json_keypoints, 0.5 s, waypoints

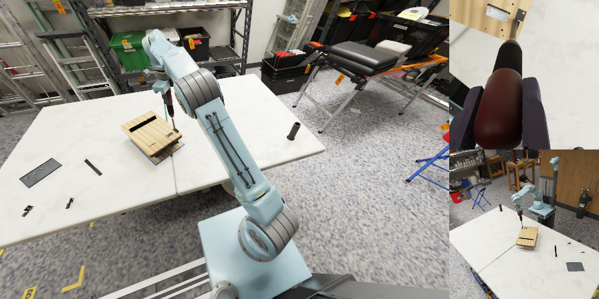R 669 189 290, -2 8 -100, 88 -46 -5, 34. Base. Camera 11 159 673, 59 -21 -78, -34 -94 0
{"arm": {"points": [671.0, 179.1, 409.7, 645.3, 201.3, 291.5, 692.9, 176.3, 288.8]}, "base": [0.0, 0.0, 0.000]}

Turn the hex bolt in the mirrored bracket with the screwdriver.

{"arm": {"points": [681.5, 188.5, 409.8, 653.7, 199.7, 291.4, 698.6, 195.9, 289.1]}, "base": [0.0, -0.1, 0.000]}
